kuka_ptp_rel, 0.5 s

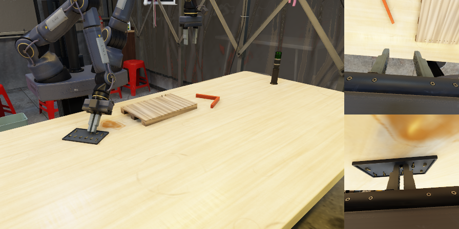R joints -45 72 -25 107 -73 36 -25, 469 -131 19, 41 -53 -74, 80 61 0, 7. L joints 4 12 -25 87 -13 73 -26, 399 451 302, 0 0 -100, 1 -100 0, 48. Torso joints 516. Base. Camera 1380 -455 477, -72 58 -40, 63 78 0

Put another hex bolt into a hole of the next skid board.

R: PTP_REL {A1 0.26, A2 -2.94, A3 1.07, A4 0.67, A5 1.64, A6 0.99, A7 -3.12}
R: GRIP(0.0)
L: PTP_REL {A1 -0.01, A2 -0.03, A3 0.00, A4 0.05, A5 -0.01, A6 -0.02, A7 0.01}
